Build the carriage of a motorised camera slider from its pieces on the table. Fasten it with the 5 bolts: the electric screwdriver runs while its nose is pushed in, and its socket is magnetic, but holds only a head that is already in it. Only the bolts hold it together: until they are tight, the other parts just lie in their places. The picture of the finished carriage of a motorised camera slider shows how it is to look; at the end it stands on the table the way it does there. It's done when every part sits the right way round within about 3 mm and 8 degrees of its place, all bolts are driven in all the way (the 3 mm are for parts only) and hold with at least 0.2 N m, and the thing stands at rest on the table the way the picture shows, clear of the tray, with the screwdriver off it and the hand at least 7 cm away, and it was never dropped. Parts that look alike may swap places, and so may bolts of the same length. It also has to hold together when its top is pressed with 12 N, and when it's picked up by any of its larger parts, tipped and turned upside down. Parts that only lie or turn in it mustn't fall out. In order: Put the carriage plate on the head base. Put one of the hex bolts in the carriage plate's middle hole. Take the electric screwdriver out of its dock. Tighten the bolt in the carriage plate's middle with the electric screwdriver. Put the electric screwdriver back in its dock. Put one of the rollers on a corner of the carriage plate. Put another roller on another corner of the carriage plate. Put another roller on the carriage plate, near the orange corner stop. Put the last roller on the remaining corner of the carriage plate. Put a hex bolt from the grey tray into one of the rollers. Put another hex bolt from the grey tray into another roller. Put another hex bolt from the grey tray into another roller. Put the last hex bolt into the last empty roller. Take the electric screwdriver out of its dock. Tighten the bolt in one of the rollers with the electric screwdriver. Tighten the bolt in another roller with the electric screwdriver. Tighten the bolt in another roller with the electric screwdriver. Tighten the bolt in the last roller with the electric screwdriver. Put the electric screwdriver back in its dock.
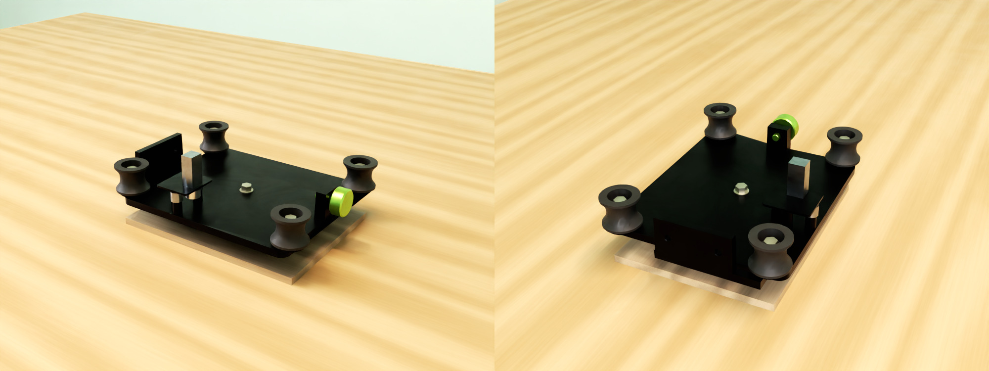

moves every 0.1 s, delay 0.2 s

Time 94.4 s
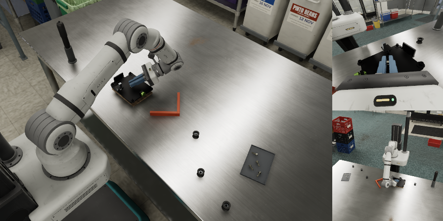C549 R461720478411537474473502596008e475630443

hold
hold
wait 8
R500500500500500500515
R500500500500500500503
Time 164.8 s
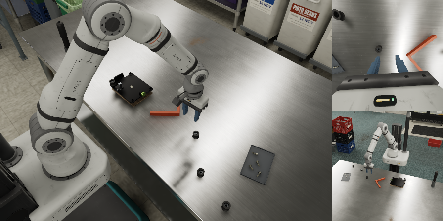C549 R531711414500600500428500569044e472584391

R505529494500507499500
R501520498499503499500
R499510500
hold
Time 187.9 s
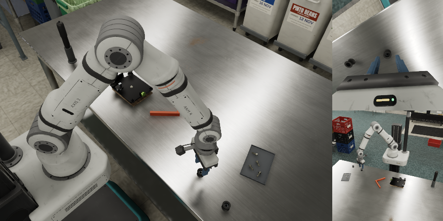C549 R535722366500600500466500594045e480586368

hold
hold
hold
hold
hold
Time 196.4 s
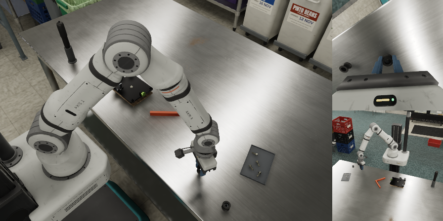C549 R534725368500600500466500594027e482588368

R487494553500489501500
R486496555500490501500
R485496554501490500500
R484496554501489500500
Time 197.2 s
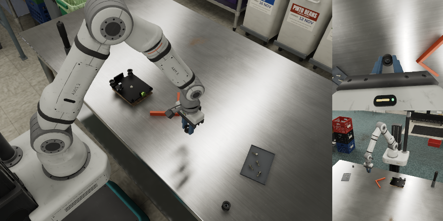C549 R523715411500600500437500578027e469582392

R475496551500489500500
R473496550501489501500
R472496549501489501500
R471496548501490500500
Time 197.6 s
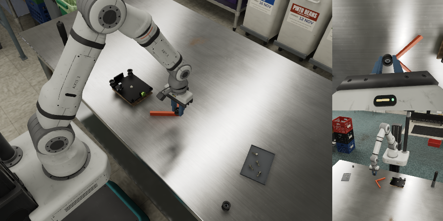C549 R513714433501600500426501567027e463582402

R470495547501490500500
R469495546501490500500
R468495546501489501500
R467495545500489501500
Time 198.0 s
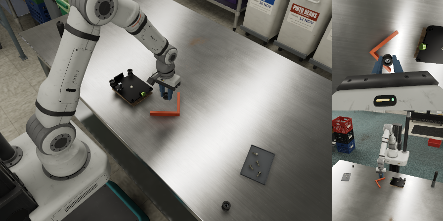C549 R501712454501600500417500555027e457583411

R471504539500489500500
R477516532501490500500
R486522519501492500500
R494520507
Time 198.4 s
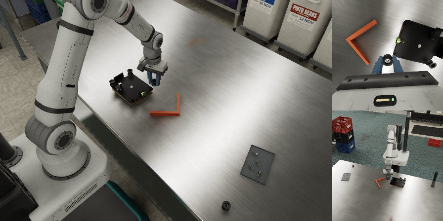C549 R488712471501600500409500541027e452586421

R498512500500498500500
R500505499
hold
hold
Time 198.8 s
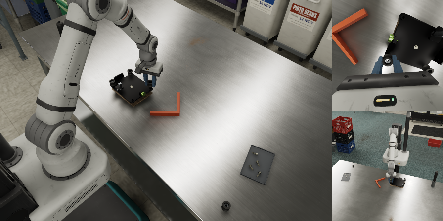C549 R486719475500600501407500536027e453589424

R500500500
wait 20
R499503499
R499505499
R499506499
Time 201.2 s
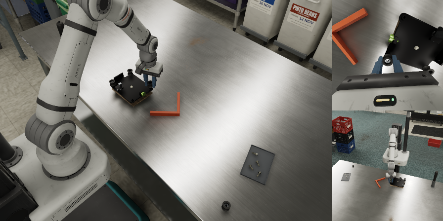C549 R486719475500600501407500536027e453589425

R500505499
R500505500
R500504500
R499504500
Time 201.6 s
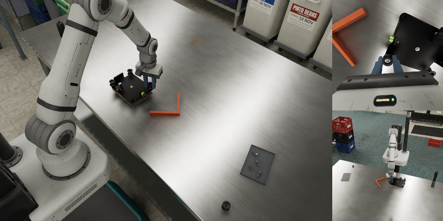C549 R486722474500600500407500536027e454590426

R499503500
R500502500
hold
hold
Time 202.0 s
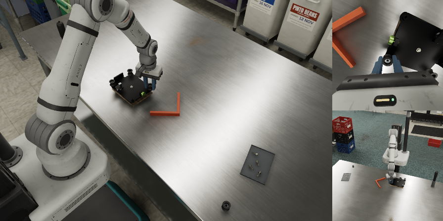C549 R485723474500600501407500536027e454591426

R500500500
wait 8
R500500500500500500515
R500500500500500500509
hold
hold
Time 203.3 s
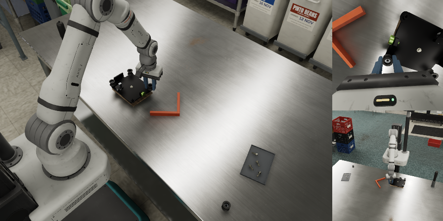C549 R486724474500600501407500536027e454591427

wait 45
R500498500
R499489500
R499478498500501500508
R505468491500505500500
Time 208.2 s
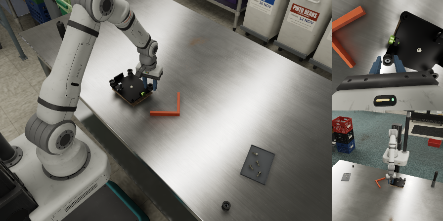C549 R486723475500600500407500536036e454590426

R513466481500510500500
R523478468500513500500
R529493458500513500500
R532502453499512500500
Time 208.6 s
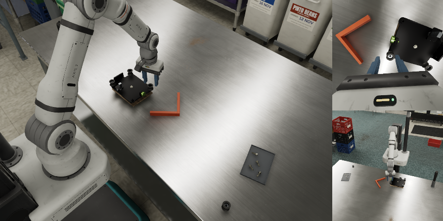C549 R488712471500600501409500542044e451584419

R533502453499512500500
R532502454500512500500
R531502454500512500500
R531502453499512500500
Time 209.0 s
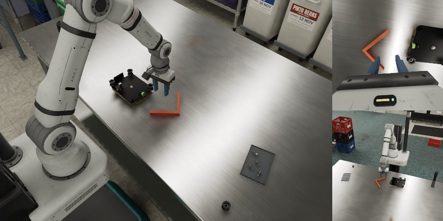C549 R500711452500600500419500558044e457581409

R531502452499512499500
R530503451500512499500
R529502451500512500500
R529502450499513500500
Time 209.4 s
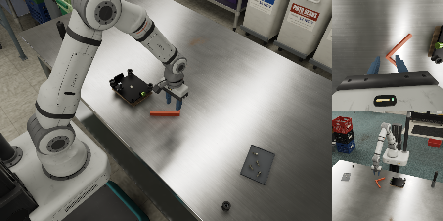C549 R515712430500600501432500573044e465581397

R528502449499513500500
R526502449499512500500
R526501449499512500500
R525501449499512499500
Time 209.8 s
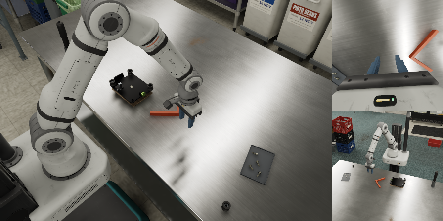C549 R526713408500600501446499584044e471582387

R523501448500512499500
R522501448500512500500
R522501449499512500500
R520502448499512500500
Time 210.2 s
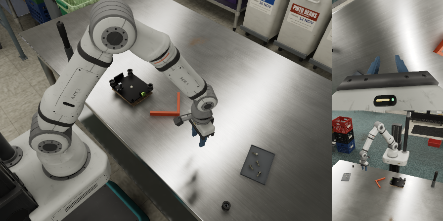C549 R535713389500600500460500592044e475583379

R519501447499512500500
R519501446500512499500
R519502447500512500500
R519502446499512500500
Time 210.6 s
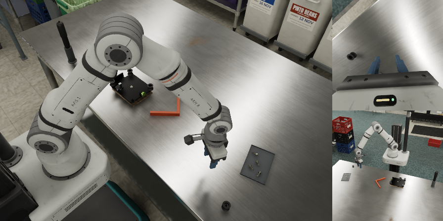C549 R544714364500600500479500598044e481587365

R519503447499512500500
R516511455499513500500
R512520465499512500500
R507523480499509499500
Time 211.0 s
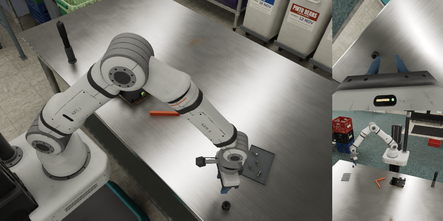C549 R551715342500600500496500600044e486593354

R503519493500505499500
R500511499
hold
hold
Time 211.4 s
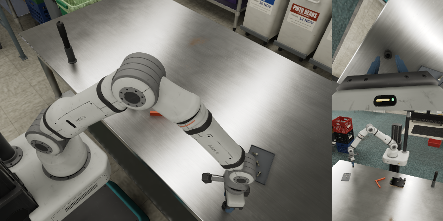C549 R554723334500600500507500600044e490598351

hold
hold
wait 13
R499504500
R499511501
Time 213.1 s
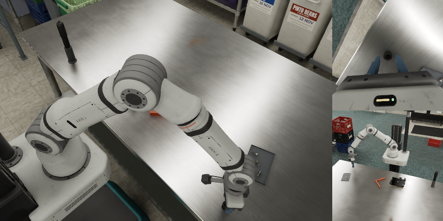C549 R554724334500600500507500600044e490599350

R499515501
R500515500
R500511499
R500508500
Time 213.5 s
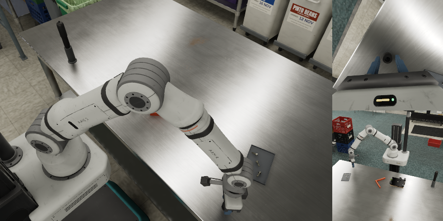C549 R553729335500600500507500600044e492601350

R500505501
hold
hold
R500500499500500500460
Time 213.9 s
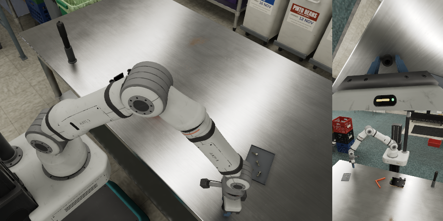C549 R553732335500600500507500600044e494603350

R500500499500500500460
R500500500500500500460
R500499500500500500465
hold
R500500500
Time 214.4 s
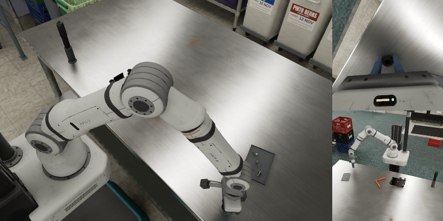C549 R553732335500600500507500600028e494603350

hold
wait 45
R499493500
R499483499
R496473504
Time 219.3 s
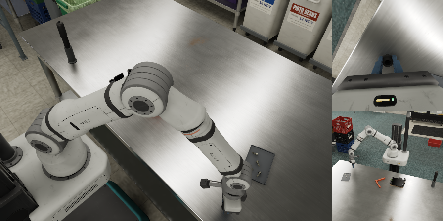C549 R553732335500600500507500600027e494603350

R491467512
R483471525
R474483536
R468494542
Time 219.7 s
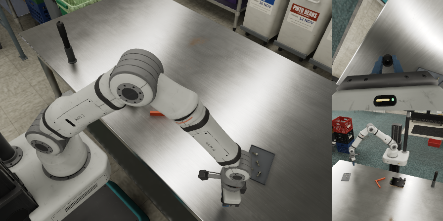C549 R551720338501600500508500600027e488596352

R466497543
R466496543
R468495543
R468496544
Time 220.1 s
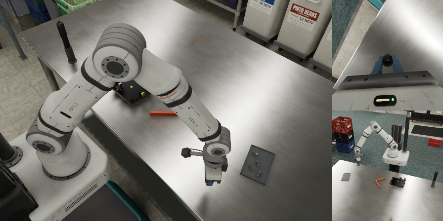C549 R536717358501600500508500600027e478585363

R467497545
R466497545
R466496544
R466496543
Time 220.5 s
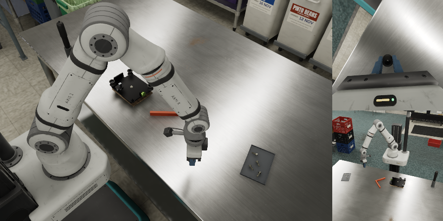C549 R525716374501600499508501600027e472581371

R467497542
R468497543
R468496543
R468496543
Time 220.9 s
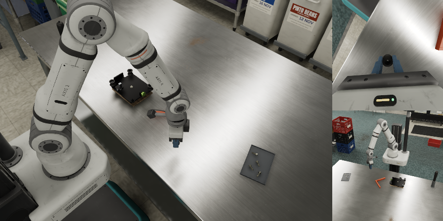C549 R509714395501600499508501600027e462576382

R467497543
R467497544
R468497544
R468497545
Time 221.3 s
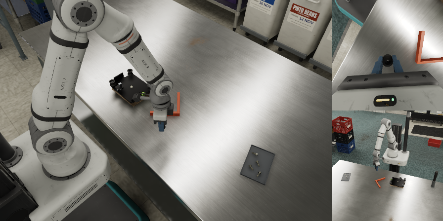C549 R496713413501600499508500600027e454574390

R467496545
R467495546
R468495545
R469496544
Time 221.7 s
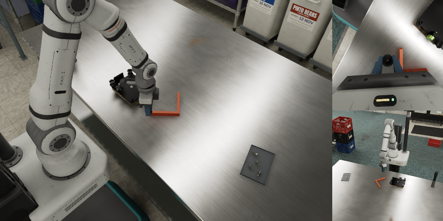C549 R482711432501600499508500600027e447573398

R469497544
R472505539
R477518532500500500500
R485525521
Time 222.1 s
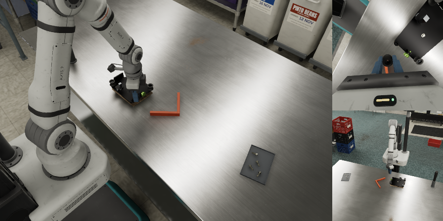C549 R470711450501600500507500600027e441574407

R493523510
R498514502
hold
hold
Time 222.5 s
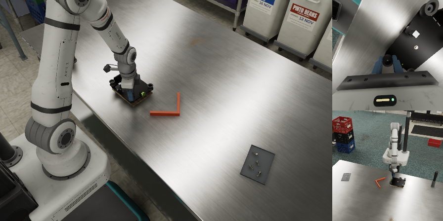C549 R466720455500600499508501600027e443579416

hold
hold
hold
hold
hold
hold
hold
R500500500
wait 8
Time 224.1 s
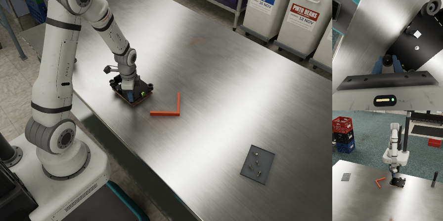C549 R466720455501600500508500600027e443579416

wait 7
R500501500
R500503501
R499504501
R499504501
R499504500
R499505500
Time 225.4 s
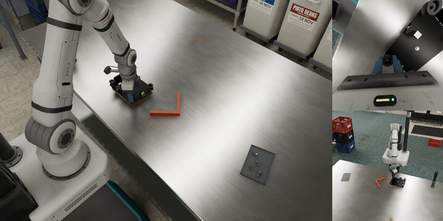C549 R465721456501600500508500600027e443580417

R500505500
R500504500
R500502500
R500502499
